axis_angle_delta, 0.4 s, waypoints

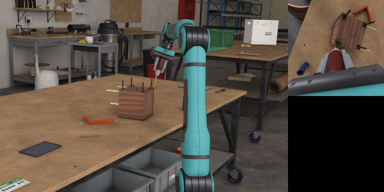R 525 -488 256, 13 31 -94, 76 58 30, 35. Base. Camera -501 1337 555, 51 -83 -21, -85 -53 3

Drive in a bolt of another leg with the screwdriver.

position: 0.0 0.1 -0.2; rotation: 0.13 0.31 -0.94 19.7; gripper: 0.0
base: 0.0 0.0 0.0
